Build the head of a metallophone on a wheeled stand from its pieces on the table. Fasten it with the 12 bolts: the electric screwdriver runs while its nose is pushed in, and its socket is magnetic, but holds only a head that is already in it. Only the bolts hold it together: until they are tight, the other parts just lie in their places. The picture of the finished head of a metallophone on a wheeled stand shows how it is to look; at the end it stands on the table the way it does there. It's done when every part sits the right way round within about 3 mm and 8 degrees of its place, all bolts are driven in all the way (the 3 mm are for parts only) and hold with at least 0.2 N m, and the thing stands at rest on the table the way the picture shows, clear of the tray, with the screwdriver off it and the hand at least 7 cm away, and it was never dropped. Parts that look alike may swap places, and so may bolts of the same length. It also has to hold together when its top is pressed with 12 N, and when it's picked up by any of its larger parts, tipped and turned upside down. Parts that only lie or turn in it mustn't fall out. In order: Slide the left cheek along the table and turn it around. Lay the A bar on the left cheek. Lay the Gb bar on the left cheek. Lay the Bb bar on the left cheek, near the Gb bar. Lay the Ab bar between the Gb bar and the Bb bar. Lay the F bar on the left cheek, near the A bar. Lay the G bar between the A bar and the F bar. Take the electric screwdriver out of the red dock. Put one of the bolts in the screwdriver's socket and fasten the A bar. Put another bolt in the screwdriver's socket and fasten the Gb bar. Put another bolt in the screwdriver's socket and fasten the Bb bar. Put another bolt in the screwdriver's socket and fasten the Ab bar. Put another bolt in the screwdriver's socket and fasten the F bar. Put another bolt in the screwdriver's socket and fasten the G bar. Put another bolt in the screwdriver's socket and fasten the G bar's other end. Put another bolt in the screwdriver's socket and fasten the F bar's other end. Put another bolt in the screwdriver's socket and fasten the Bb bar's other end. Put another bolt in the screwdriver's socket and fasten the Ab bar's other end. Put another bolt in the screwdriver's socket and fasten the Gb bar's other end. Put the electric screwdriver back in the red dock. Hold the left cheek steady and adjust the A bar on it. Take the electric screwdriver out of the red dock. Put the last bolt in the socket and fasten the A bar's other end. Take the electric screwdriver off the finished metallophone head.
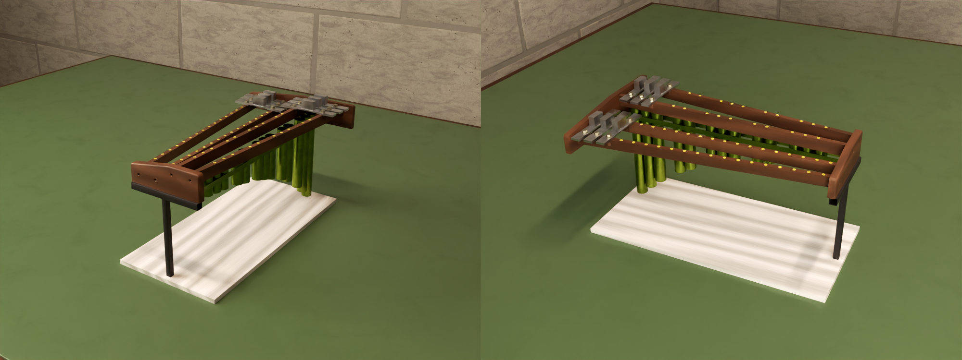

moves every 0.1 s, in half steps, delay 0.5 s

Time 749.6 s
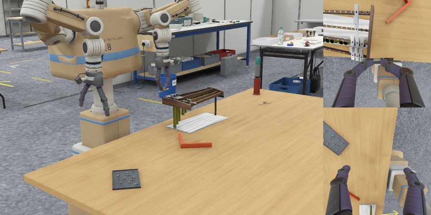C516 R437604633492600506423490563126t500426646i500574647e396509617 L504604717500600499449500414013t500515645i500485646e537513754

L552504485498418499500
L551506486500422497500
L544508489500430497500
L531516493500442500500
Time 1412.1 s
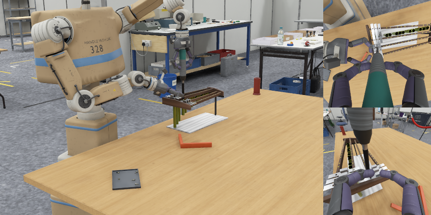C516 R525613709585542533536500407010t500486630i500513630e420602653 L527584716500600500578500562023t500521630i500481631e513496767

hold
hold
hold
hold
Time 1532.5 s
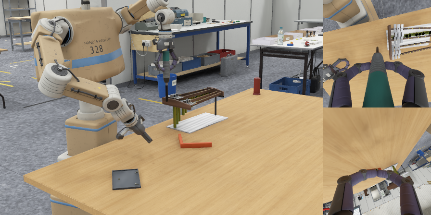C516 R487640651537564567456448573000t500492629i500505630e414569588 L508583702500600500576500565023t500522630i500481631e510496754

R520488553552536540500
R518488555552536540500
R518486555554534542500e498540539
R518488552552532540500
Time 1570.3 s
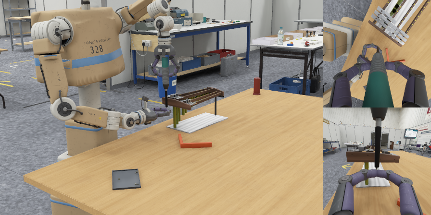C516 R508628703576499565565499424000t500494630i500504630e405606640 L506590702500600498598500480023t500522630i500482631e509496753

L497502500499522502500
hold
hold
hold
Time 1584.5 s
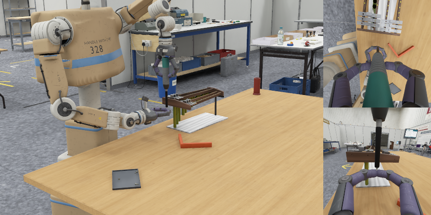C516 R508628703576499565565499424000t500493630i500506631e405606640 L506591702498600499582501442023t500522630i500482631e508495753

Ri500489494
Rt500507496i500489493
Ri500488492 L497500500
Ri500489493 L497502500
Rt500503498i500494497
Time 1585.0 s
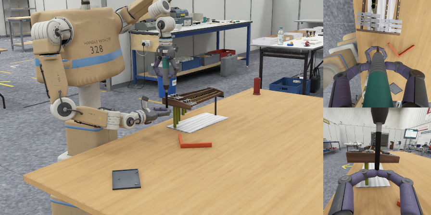C516 R508628703576499565565499424000t500493630i500506631e405606640 L506591702498600499581501442023t500522630i500482631e508495753

Rt500499500i500500501
Rt500497500i500502500
Rt500495500i500505500
Rt500493501i500509500
Rt500493500i500507499
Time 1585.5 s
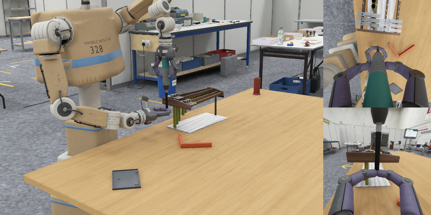C516 R508628703576499565565499424000t500493630i500506631e405606639 L506592702498600498581501442023t500522630i500482631e508495753

Rt500494500
Rt500498499
Rt500502500i500499500
Ri500499500
L497492500
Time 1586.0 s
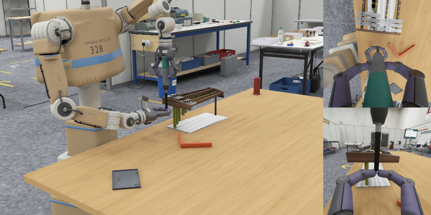C516 R508627703576499565565499424008t500487631i500511631e405606640 L506592702498600498581501441023t500522630i500482631e509496753

L499488502
L499484502
L499482502
L499480502
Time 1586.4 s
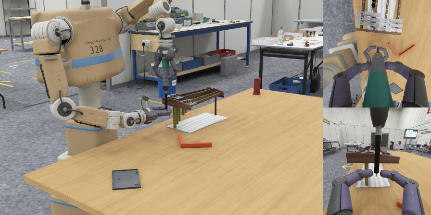C516 R508628703576499565565499424012t500484630i500513630e405606640 L506592702497600498581501441023t500522630i500482631e509496753

L499476502
L497470500
L497466500
L497474500
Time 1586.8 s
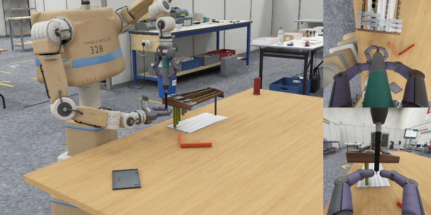C516 R508628703576499565565499424010t500486630i500513630e405606640 L506591702497600498581501441023t500522630i500482631e508495754

hold
L499494502
hold
hold
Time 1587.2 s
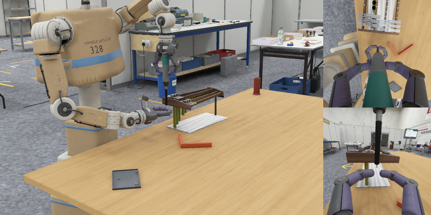C516 R508628703576499565565499424010t500486630i500513630e405606640 L506586702498600498581501442023t500522630i500482631e507492755

hold
hold
hold
L497496500
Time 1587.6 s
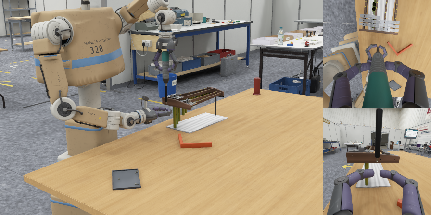C516 R508628703576499565565499424010t500486630i500513630e405606640 L506584702497600498581501441023t500522630i500482631e506491755

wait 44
L497486500501490498500
L497468500501474498500
L499454507500458500500
L504448521500446500500e494478531
Re509496489 L506458525500454500500
L503478515500476500500
Re513494480 L499492504
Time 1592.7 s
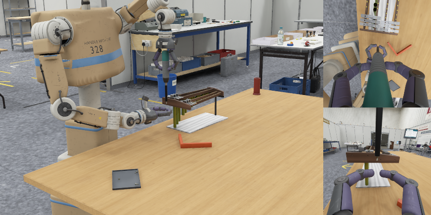C516 R508628703576499565565499424010t500486630i500513630e405606640 L506581702498600498586501449023t500522630i500482631e506490756

R500478500494504505500 L501494518500482500500
R499446502483510512500 L509490547500454500500
R505418509477520520500 L516490571500434500500
R523402513475528526500e509504527 L520494576500428500500
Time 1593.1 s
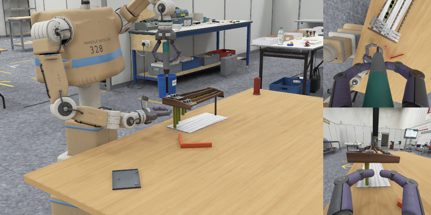C516 R508628703576499565565499424010t500486630i500513630e406606638 L508574705499600497597501476023t500522630i500482631e505487761

R548422517478532531500 L519498573500428500500
R573456524484534533500 L518498572500428500500e505508569
R569494525491528531500 L516500571500430500500
R542522520494520524500e552484553 L513508568499434502500
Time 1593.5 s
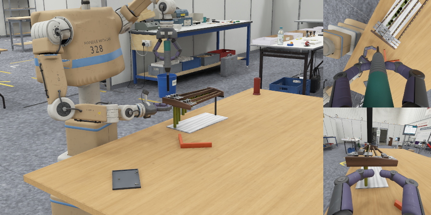C516 R509619703580512559560497420010t500486630i500513630e403605636 L510573713499600497600501505023t500522630i500482631e507487770

R517526508497514513500 L506520545499444502500
R504514498 L498530519500454500500
L496530502503472500500
L497524498500488500500
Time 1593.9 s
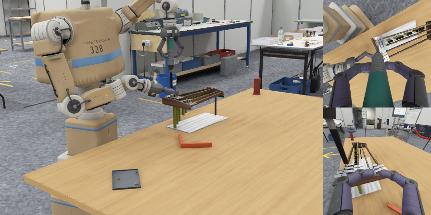C516 R522609707585536538542498409010t500486630i500513630e415604651 L515573729501600496584501554023t500522630i500482631e509490785

L498514499500498500500
L496502502500500500500
L497496500
hold
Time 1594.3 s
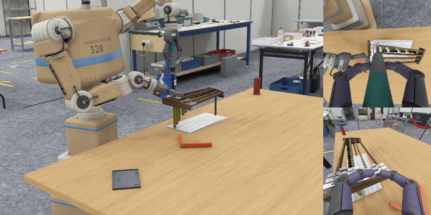C516 R525613708585541533536499407010t500486630i500513630e418603654 L516580736502600496562502579023t500522630i500482631e511494790

hold
hold
Lt500486492
hold
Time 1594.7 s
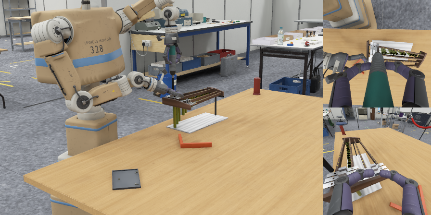C516 R525613708585541533536499407010t500486630i500513630e418603654 L516582736502600496561502579023t500522630i500482631e512495791

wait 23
L495496496
L496496495
hold
L497496498
L496500499
L496502499
L496500499
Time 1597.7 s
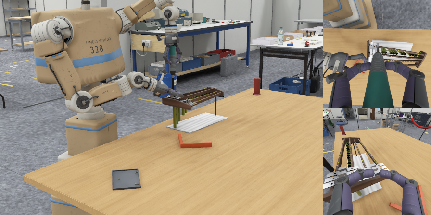C516 R525613708585541533536499407010t500486630i500513630e418603654 L516582735502600496561502579023t500522630i500482631e512495790

hold
hold
hold
hold
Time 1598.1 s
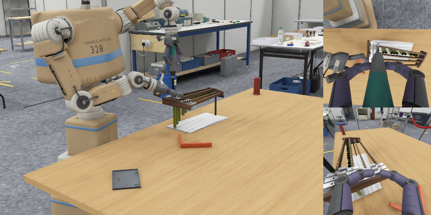C516 R525613708585541533536499407010t500486630i500513630e418603654 L516583735502600496561502579023t500522630i500482631e513496790

hold
hold
hold
hold
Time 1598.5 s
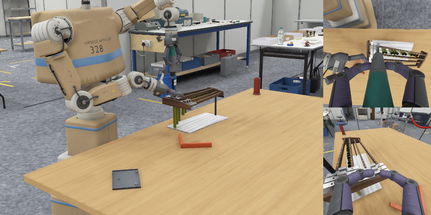C516 R525613708585541533536499407010t500486630i500513630e418603654 L516583735502600496561502579023t500522630i500482631e513496790

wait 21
L497496500
L497498500
L498502499
L498502499
hold
hold
hold
hold
hold
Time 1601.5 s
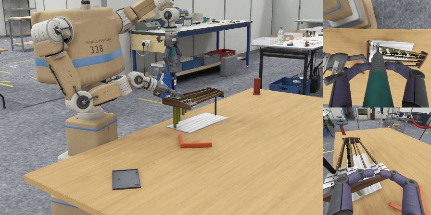C516 R525613708585541533536499407010t500486630i500513630e418603654 L516584735502600496561502579023t500522630i500482631e513496790

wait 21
L497496498
L496492499
hold
hold
L498498499e498496496
L498500499
L498500499
hold
hold
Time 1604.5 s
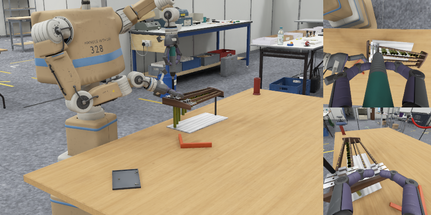C516 R525613708585541533536499407010t500486630i500513630e418603654 L516583735502600496561502579023t500522630i500482631e513496790

hold
hold
hold
hold
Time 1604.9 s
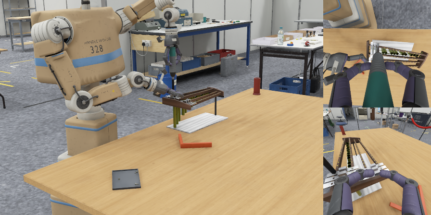C516 R525613708585541533536499407010t500486630i500513630e418603654 L516584735502600496561502579023t500522630i500482631e513496790

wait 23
L497502500
L497506500
L496510499
L496510499
L498510499
L498510499i500520488
L497512500t500486493
L497514500
Li500521488
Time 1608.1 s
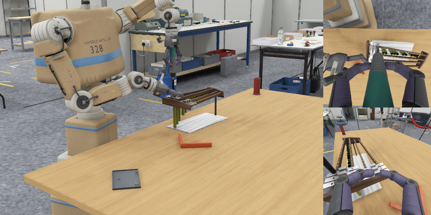C516 R525613708585541533536499407010t500486630i500513630e418603654 L516585735502600496561502579023t500522630i500482631e513496789

L497514500
hold
L497516500
hold
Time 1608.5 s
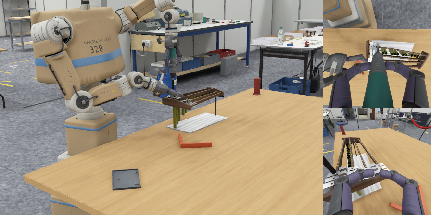C516 R524613708585541533536499407010t500486630i500513630e418603654 L516585735502600496561502579024t500522630i500482630e513497789

L497514500
hold
L497514500
hold
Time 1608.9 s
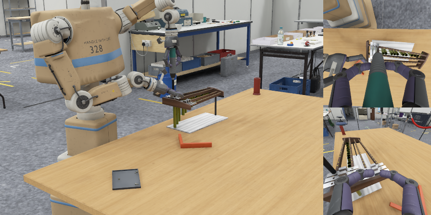C516 R524613708585541533536499407010t500486630i500513630e418603654 L516585735502600496561502579024t500522629i500482630e513497789

L497516500
hold
L497514500
hold
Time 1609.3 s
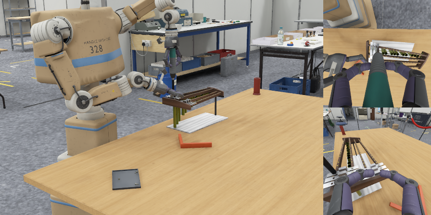C516 R524613708585541533536499407010t500486630i500513630e418603654 L516585735502600496561502579024t500522629i500482630e513497789

hold
L497514500
L497516500
hold
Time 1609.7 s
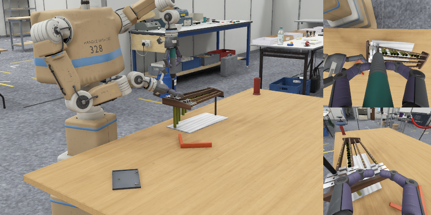C516 R524613708585541533536499407010t500486630i500513630e418603654 L516586735502600496561502579024t500522629i500482630e514497789

hold
hold
hold
hold
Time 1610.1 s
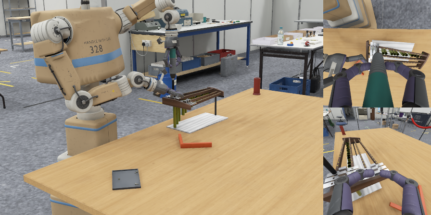C516 R524613708585541533536499407010t500486630i500513630e418603654 L516586735502600496561502579024t500522629i500482630e514497789

hold
hold
L496516502
hold
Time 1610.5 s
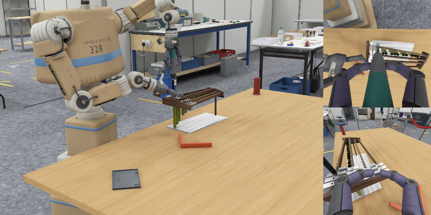C516 R524613708585541533536499407010t500486630i500513630e418603654 L516586735502600496561502579024t500522629i500482630e514497789

hold
hold
L497514500
hold
